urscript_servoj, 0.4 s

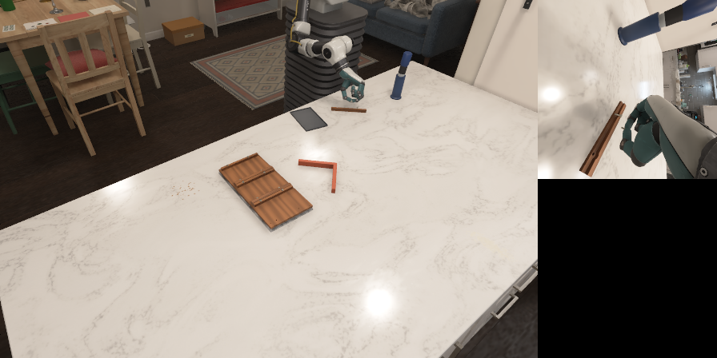R joints 25 26 93 32 -68 -59, 592 -392 40, 36 -41 -83, 67 74 -7, 0, tips 18 39 106, 19 52 108, 7 43 71, -10 41 64, -21 40 58. Torso joints 276. Base. Camera 1497 -1432 832, -61 42 -67, 58 82 -1
servoj([0.4417, 0.4537, 1.6214, 0.5647, -1.1875, -1.0226])
rq_move(255)
set_thumb([0.018, 0.039, 0.106])
set_index([0.019, 0.052, 0.108])
set_middle([0.007, 0.043, 0.071])
set_ring([-0.010, 0.041, 0.064])
set_little([-0.021, 0.040, 0.058])
set_torso([0.276])
set_base([0.000, 0.000, 0.0000])

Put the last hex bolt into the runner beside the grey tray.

servoj([0.2042, 0.4859, 1.7358, 0.4087, -0.8498, -1.0573])
set_thumb([0.018, 0.040, 0.106])
set_index([0.019, 0.051, 0.107])
set_middle([0.006, 0.044, 0.071])
set_base([0.000, 0.000, 0.0001])
